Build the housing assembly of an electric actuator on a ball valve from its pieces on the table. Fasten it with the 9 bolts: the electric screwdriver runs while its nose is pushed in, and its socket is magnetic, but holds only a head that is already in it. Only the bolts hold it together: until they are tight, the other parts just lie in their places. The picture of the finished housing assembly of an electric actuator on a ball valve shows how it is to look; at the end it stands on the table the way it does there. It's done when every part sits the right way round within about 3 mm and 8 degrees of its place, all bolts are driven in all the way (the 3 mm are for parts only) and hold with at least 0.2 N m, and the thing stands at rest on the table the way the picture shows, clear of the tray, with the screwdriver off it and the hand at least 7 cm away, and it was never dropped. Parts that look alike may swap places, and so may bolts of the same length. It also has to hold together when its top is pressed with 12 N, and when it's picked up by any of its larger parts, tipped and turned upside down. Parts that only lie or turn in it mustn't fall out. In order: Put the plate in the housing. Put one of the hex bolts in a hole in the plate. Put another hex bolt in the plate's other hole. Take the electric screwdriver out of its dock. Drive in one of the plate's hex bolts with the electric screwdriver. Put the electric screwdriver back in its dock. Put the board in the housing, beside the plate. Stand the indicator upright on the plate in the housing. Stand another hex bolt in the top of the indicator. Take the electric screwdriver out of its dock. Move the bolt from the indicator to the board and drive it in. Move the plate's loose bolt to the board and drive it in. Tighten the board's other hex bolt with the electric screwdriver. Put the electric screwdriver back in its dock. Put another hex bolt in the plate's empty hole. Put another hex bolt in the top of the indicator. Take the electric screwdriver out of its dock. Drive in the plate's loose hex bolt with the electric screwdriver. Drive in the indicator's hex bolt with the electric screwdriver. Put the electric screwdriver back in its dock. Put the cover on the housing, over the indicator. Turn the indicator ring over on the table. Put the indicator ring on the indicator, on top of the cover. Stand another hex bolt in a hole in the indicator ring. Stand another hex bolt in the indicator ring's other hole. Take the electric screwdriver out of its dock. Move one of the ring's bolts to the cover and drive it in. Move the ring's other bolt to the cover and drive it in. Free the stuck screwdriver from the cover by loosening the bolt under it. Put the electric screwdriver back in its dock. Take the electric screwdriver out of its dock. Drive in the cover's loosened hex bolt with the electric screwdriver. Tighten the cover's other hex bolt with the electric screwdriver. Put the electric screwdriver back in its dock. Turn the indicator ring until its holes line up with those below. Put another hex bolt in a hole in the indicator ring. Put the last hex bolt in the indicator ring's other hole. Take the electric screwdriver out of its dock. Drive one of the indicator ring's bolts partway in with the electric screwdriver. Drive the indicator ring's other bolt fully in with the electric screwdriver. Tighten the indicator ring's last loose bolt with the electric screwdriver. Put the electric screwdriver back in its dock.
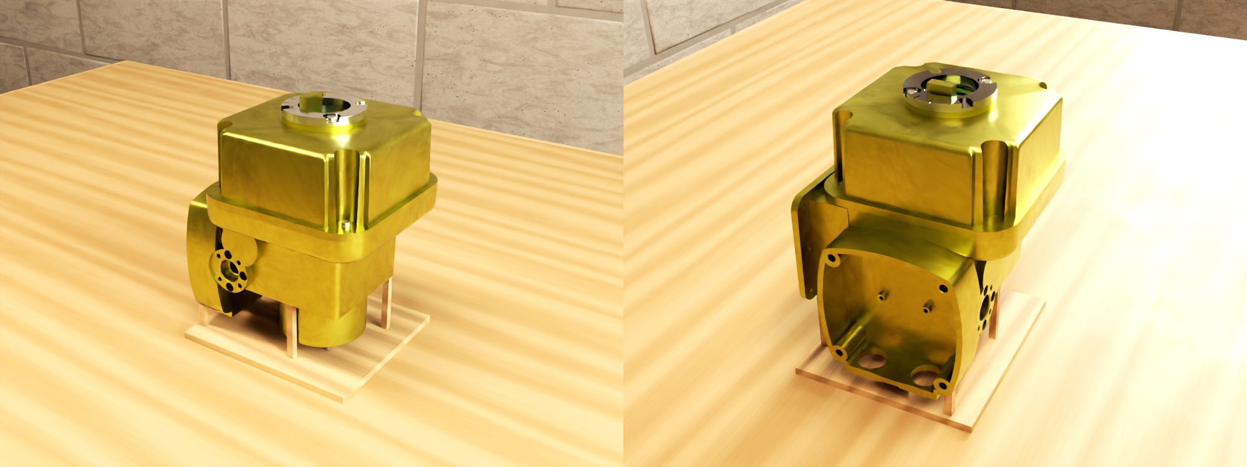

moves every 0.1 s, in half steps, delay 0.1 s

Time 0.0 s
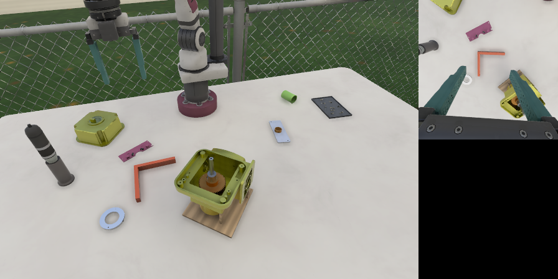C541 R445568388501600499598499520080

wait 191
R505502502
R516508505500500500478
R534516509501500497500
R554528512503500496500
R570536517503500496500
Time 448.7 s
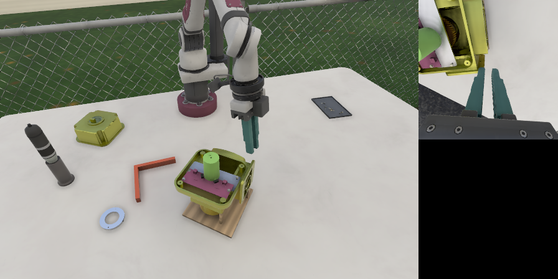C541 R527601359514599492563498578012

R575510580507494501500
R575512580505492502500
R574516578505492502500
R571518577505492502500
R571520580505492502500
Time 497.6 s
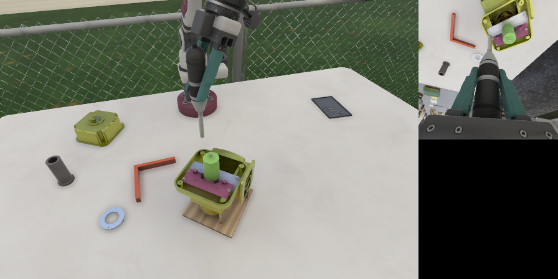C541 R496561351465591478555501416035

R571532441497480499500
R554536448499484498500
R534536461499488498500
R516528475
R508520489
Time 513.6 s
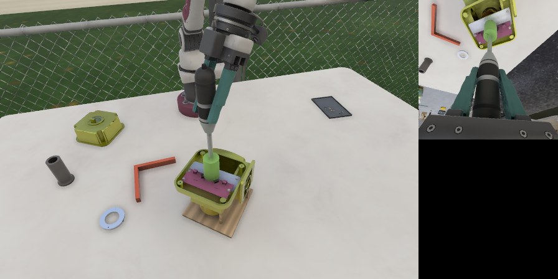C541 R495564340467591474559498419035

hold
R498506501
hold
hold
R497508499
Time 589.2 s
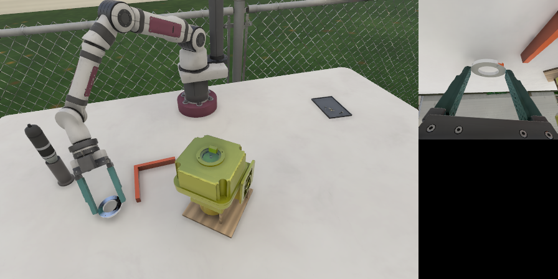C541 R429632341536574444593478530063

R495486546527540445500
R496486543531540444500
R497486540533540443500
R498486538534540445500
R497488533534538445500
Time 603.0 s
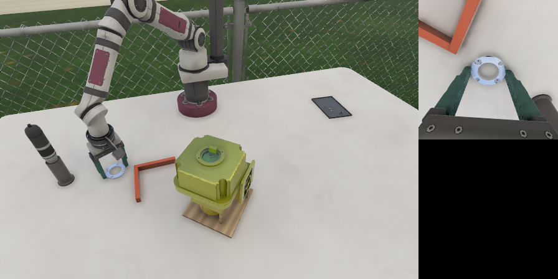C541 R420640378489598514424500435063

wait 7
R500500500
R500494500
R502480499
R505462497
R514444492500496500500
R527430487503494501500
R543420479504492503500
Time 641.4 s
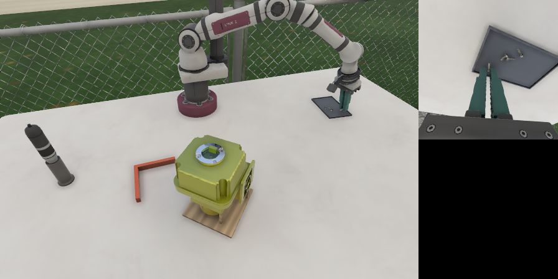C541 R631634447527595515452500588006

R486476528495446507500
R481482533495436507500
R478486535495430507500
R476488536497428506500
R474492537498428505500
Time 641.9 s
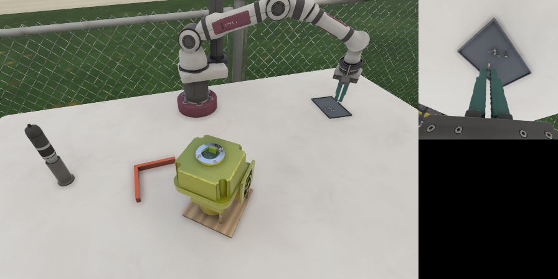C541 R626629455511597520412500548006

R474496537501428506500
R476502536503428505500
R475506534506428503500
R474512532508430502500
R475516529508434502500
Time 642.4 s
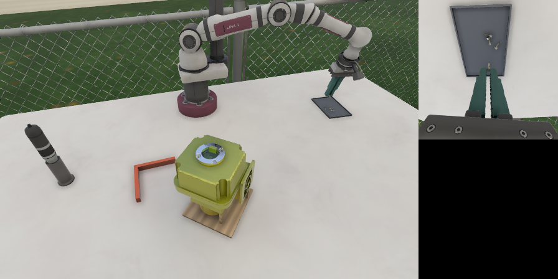C541 R619630464493597525401497485006

R478520526508446502500
R482522521508458502500
R489524513507474501500
R496524505504488498500
R500522500502496499500
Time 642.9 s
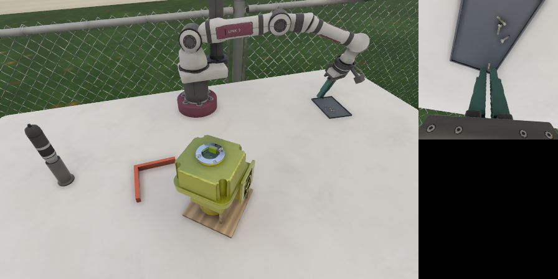C541 R615635469484595527412498453006

R502520499
R502516499
R502510499
hold
hold
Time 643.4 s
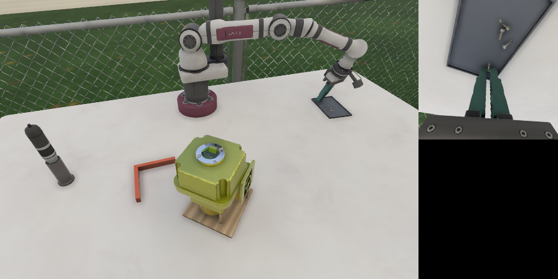C541 R616639469484595527412499453006

hold
hold
hold
R500500500500500500514
R500500500500500500506
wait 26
R500498500
R500494500
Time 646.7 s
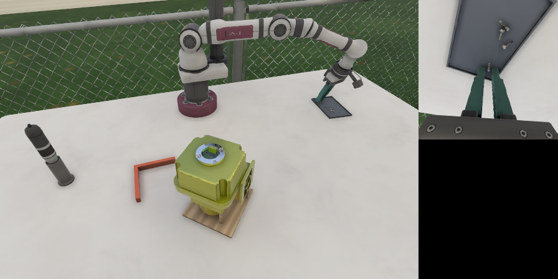C541 R616639469484595527412499453012

R500488500498502501500
R500482500496510502500
R500478500493522504500
R498482501490538507500
R498486501488552511500
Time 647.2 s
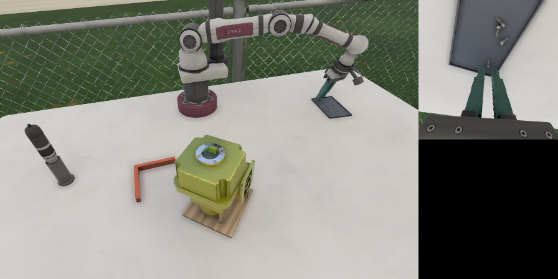C541 R616635469485596525407495463012

R500492500484564513500
R500494500483570514500
R498496501483574514500
R498496501483574511500
R500498500483574511500
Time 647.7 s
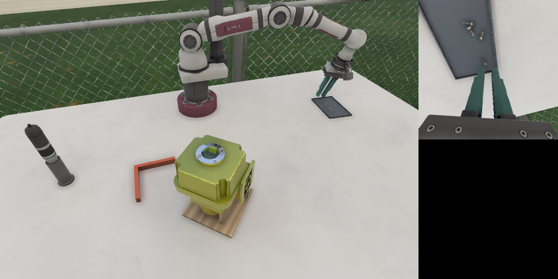C541 R615633469487597520404483524012

R500498500484574509500
R498498501484574509500
R498496501486574508500
R500496500488576507500
R501496497487576505500
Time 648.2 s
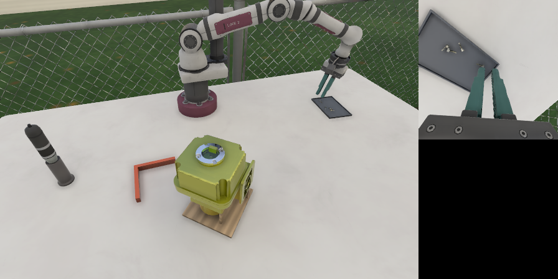C541 R615632469490599514442483580012

R500496500487576505500
R500496500488574504500
R500496500489574501500
R500496500489576501500
R500498500489576501500
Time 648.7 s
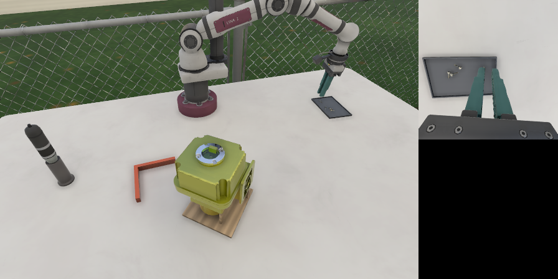C541 R616631469495600508507492599012

R500496500491576500500
R498496501493576499500
R500498500495574498500
R500500500494572497500
R500504500495564498500
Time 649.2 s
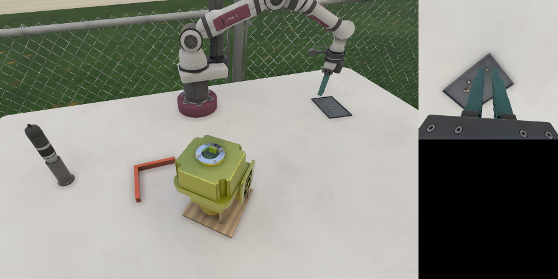C541 R616631468498600503569499573012

R501512502496548497500
R498518501499532498500
R498518501499516498500
R500514500
hold
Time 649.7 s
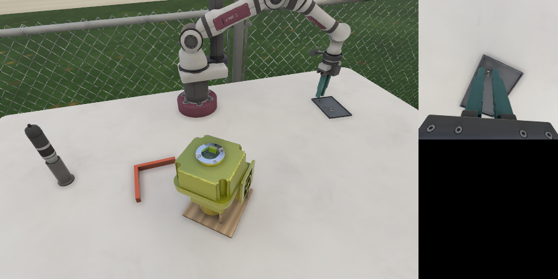C541 R615634469500600501588500547012

R500502500500500500500
hold
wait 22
R502502499500504500500
R502506499500506500500
R502514499500508500500
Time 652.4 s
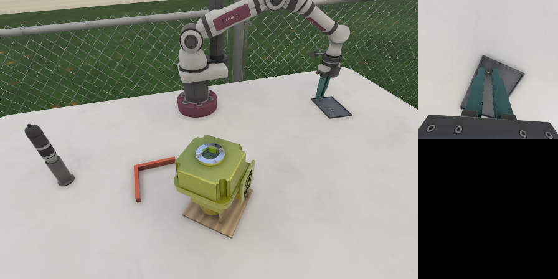C541 R615635468500600501589500545012

R502518499500508500500
R502518499500508500500
R500516500
R500510500
R500506500
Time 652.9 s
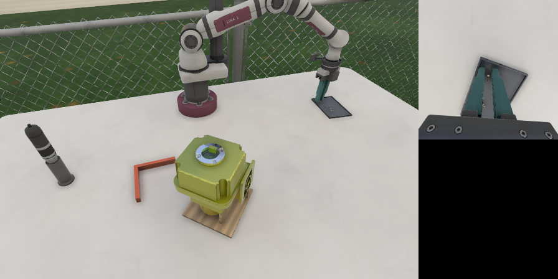C541 R616639468500600501591500540012

R500504500
hold
hold
R500502500500500500488
hold
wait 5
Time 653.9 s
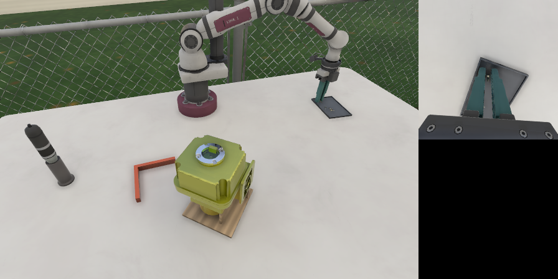C541 R616640468500600501591500540006

hold
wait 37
R498500501
R498496501
R499488498
R493476488498496501500
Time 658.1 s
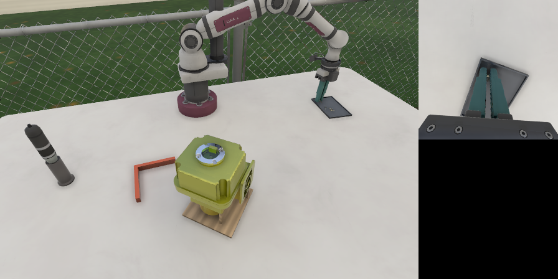C541 R616639468500600501591500540006

R483468473496492505500
R468464454491486509500
R455464433486480512500
R444466417484474516500
R434468408481472519500
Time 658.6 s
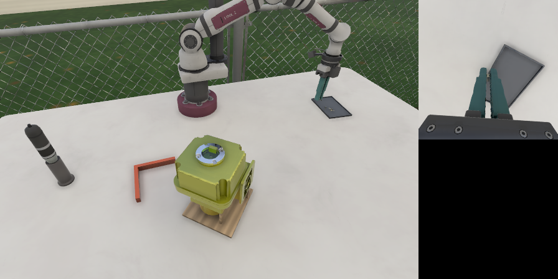C541 R607630455494600492584509553006

R432468407482472521500
R429466411483472523500
R427462415484472525500
R424462418485472526500
R425462416487472527500
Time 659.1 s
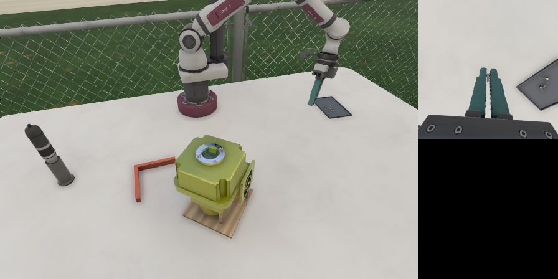C541 R588621432481595476565531570006

R425462416488474529500
R422460419488474529500
R421460422489476531500
R420458418490476533500
R421458418493476533500
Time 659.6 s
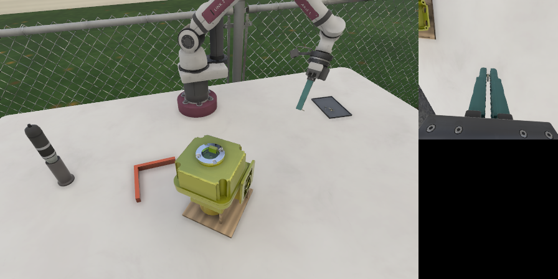C541 R569611411466586462538549579006

R421460418494476535500
R422460419495478537500
R422458419496478539500
R423458421499478539500
R423458421500480541500
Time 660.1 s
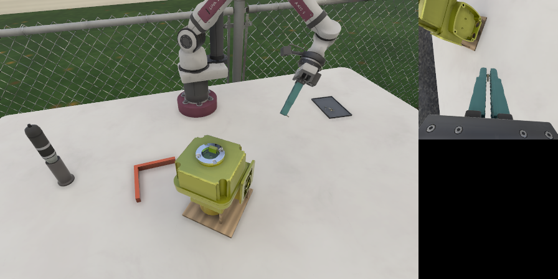C541 R548601390450572452504557582006

R422460419500480543500
R424458418501480545500
R424458418504482546500
R422456419506482549500
R420456418510484552500
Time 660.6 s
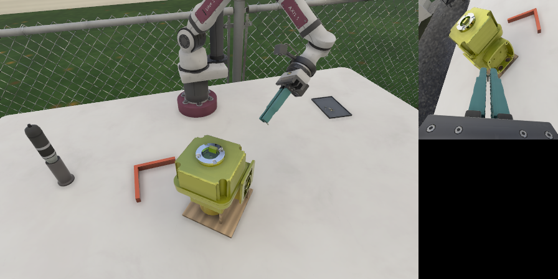C541 R528590369435552446470548583006

R420458420512486555500
R420460420513486557500
R422460424515488558500
R427466433516490555500
R445482448514492547500
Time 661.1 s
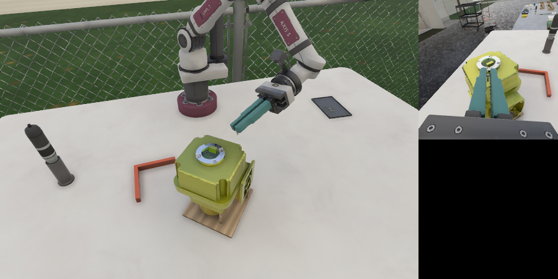C541 R508580349422525444445515582006

R461498462512496535500
R479514477506498519500
R491522491502498508500
R499520498
R500512500
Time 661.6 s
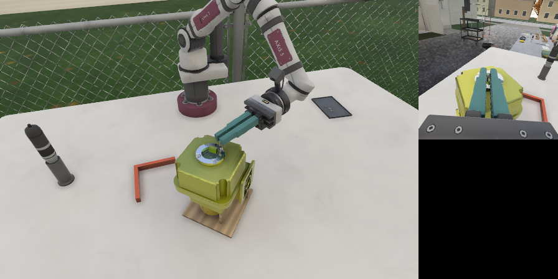C541 R502583344419515443442501582006

hold
hold
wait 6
R500502500498500501500
R502504499495500498500
R504508500494500497500
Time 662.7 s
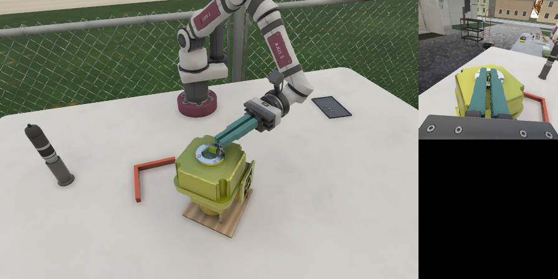C541 R502584344419514443442502582006

R504508500493500495500
R503506501
R502504499
R502504499
R501502497
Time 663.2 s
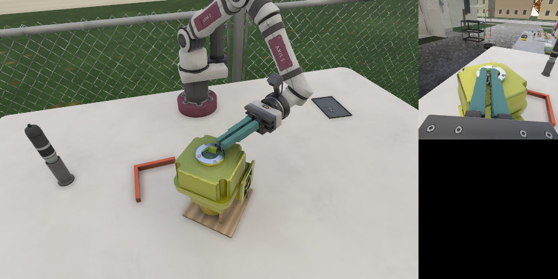C541 R503585344420514442442506582006

R501502497
R500502500
hold
R499500503
R498500501
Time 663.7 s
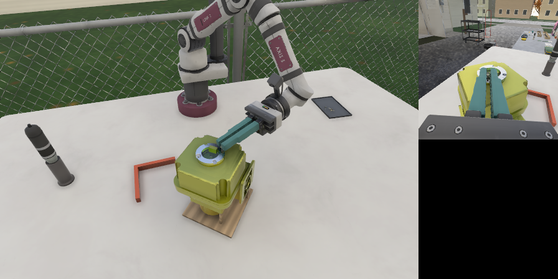C541 R503586344420514442442506581006

R497500499
hold
R501500497
hold
R500502500
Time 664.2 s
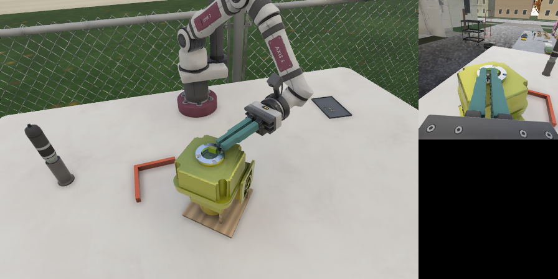C541 R503586343420514442442506582006

R501502502
R501502502
hold
R500502500
hold
hold
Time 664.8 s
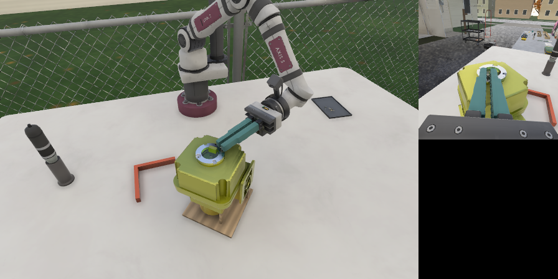C541 R503586343420514442442506581006

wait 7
R502500499
R501502497
hold
hold
hold
R500502500
hold
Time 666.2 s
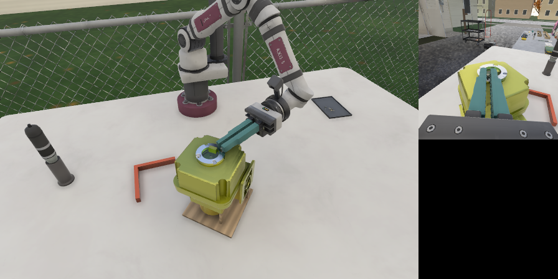C541 R503587343420514442442506581006

hold
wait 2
R500500500497500499514
R500500500497500499504
R500500500500500500500
hold
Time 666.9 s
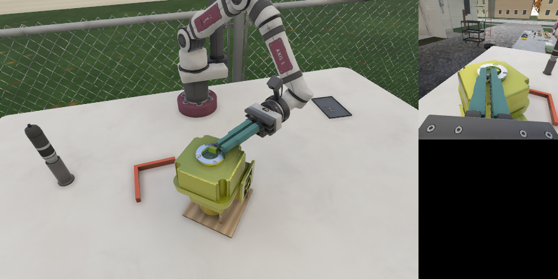C541 R503587343420514442442507581014

hold
hold
hold
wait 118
R500498500
R501496502
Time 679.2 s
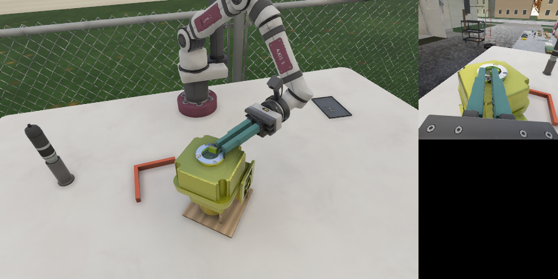C541 R503587343420514442442507581010

R501492502
R502488504
R505484504500500500512
R514486513504500498500
R526492522507500496500
